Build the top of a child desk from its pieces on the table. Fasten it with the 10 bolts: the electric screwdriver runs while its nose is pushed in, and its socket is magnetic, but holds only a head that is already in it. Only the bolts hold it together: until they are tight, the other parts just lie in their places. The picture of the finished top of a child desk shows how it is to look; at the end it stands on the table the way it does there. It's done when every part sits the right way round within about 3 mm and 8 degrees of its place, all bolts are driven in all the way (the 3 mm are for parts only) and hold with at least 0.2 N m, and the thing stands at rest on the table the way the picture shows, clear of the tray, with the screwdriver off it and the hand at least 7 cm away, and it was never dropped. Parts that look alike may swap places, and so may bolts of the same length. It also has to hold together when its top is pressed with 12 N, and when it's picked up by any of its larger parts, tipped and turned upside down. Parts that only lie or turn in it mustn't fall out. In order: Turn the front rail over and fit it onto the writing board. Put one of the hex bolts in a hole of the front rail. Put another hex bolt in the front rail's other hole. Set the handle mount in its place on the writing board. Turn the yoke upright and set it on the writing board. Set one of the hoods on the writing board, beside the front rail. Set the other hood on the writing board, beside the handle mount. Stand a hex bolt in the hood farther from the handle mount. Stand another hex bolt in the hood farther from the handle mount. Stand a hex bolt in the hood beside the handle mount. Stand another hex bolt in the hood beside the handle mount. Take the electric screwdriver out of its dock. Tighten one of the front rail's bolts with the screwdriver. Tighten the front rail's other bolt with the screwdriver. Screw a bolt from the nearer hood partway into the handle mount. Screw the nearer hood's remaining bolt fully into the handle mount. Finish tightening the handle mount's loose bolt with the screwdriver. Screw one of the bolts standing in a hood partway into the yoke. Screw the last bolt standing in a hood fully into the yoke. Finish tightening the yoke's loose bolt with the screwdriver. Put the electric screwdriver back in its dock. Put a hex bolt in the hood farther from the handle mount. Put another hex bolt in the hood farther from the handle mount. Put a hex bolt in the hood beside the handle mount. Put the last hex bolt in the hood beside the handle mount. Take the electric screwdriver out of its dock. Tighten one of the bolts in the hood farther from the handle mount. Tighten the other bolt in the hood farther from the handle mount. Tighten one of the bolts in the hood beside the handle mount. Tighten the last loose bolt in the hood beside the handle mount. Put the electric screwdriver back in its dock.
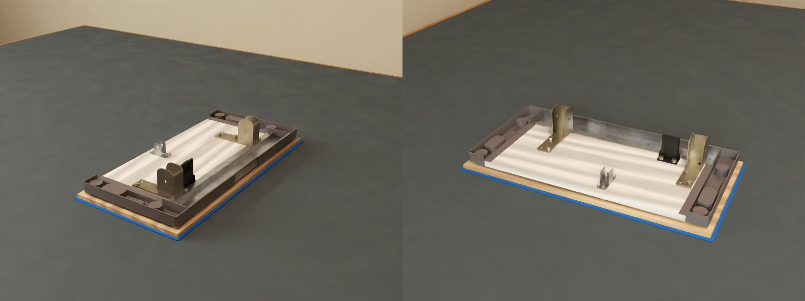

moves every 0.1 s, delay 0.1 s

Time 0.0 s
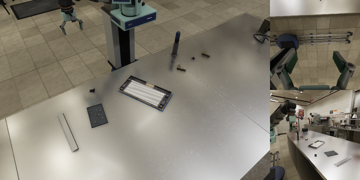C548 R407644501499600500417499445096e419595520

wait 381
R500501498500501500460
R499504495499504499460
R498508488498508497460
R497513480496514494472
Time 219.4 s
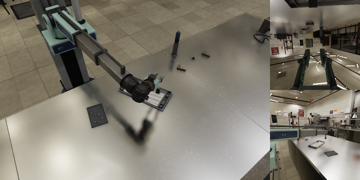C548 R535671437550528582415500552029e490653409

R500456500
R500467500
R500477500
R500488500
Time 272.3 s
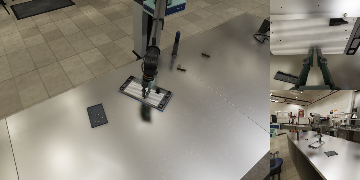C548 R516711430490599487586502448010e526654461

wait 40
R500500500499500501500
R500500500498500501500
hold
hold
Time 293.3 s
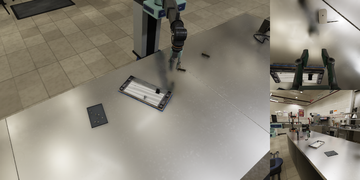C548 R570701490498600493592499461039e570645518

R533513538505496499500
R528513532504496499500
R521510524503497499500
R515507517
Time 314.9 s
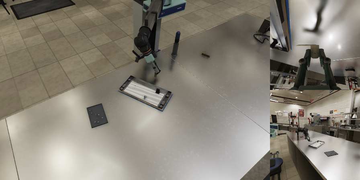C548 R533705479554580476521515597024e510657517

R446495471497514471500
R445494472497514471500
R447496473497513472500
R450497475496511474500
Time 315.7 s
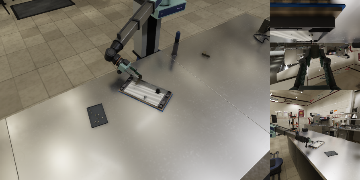C548 R502704463580539455549500587024e469678511

R493509495
R497508498
hold
R500503500
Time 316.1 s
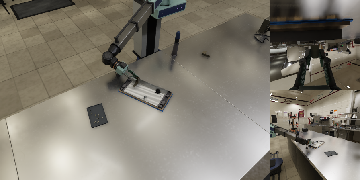C548 R501707462581535454550498587024e466682510

hold
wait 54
R500502500499500501500
R500505500498501501500
R500507500498501502500
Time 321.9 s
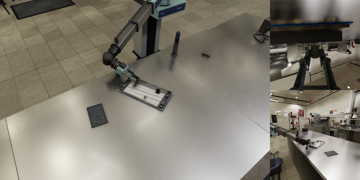C548 R501707462581535453550499587024e467683510

R500507500498501501500
hold
hold
hold
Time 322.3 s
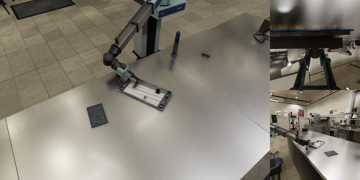C548 R501709462580535452551502586024e467685511

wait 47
R500502500
R500504500
R500506500
R500506500
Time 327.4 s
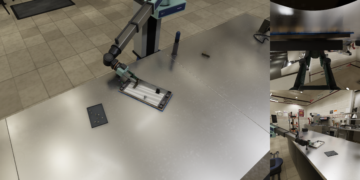C548 R501710462580535452551502586024e467685511

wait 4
R500500500500500500500
hold
hold
hold
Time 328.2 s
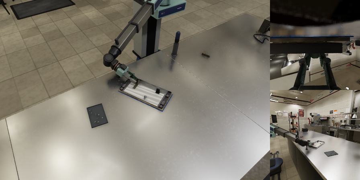C548 R501711462580535452551502586024e467686511

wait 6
R500500500500500500515
R500500500500500500508
hold
hold
hold
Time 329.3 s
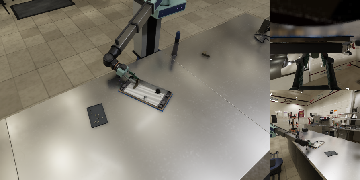C548 R501711462580535452551502586032e467686511

hold
hold
R500499500
R500497500
R500492500
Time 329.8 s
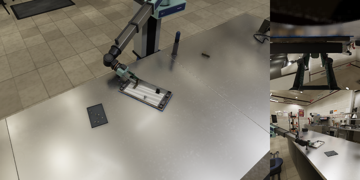C548 R501711462580535452551502586032e467686511

R500487500
R500486500
R500488500
R500493500
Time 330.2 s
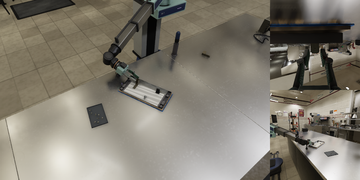C548 R501706462580535452551502586032e467682511

hold
hold
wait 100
R501498501
R504494503500499502500
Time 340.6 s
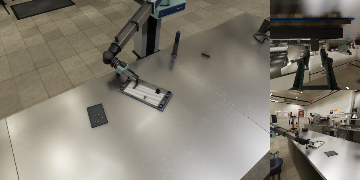C548 R501705462580535452551502586032e467681511

R509489506500499504500
R516485510500498507500
R525481515500497509500
R534480520500495512500
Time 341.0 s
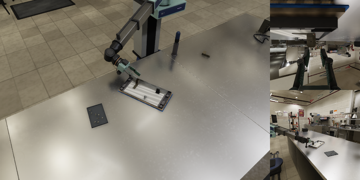C548 R507700466578541454548506587032e472674513

R543482525501494515500
R548486530502493517500
R552491533503492518507
R554495534503491518500
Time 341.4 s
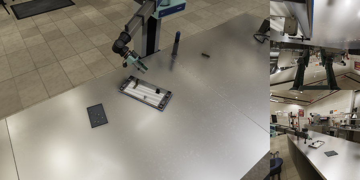C548 R520696474573555460541512591032e489662520

R555499534503491518500
R555501534503490518500
R555501534502490518500
R555501534502490519500
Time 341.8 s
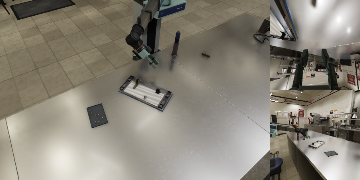C548 R539696486564571469527516595039e511654527

R555501534501489519500
R554501535501489519500
R554501535500488518500
R554501535500488518500
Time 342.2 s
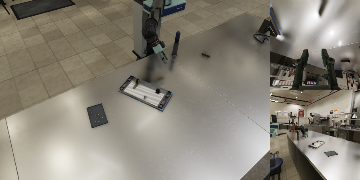C548 R558696498550584477511520597039e534648535

R554501534500487519500
R554500534499487519500
R554500534498487518500
R554500534498486518500
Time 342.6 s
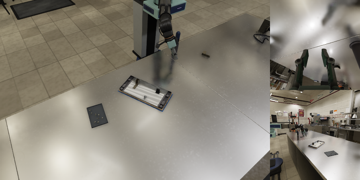C548 R578696511531593483489522597039e558644544

R553500533497486518500
R553499533497485518500
R553500533496485518500
R554500533496484518500
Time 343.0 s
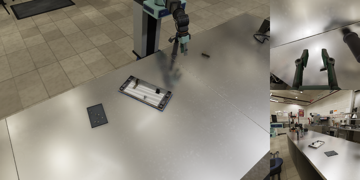C548 R594696520516597483471521593039e582641555

R555501532495484517500
R555501532495483517500
R555501532494483517500
R555501532494482517500
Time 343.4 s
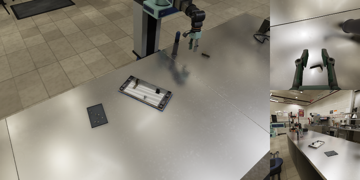C548 R613696531499598478449518584039e605641567

R554503532494482516500
R552506531494483516500
R549512530495484515500
R545518527496485515500
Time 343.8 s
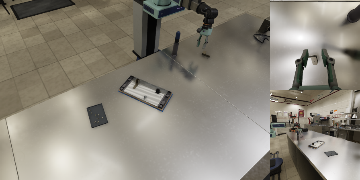C548 R631698542486594470430512571039e626644581

R537523522498487513500
R529524517499489511500
R521522513500492508500
R514517509500495506500
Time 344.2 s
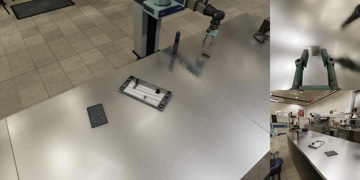C548 R642706549477591465420503560039e639652588

R508511505
hold
R501502501
hold
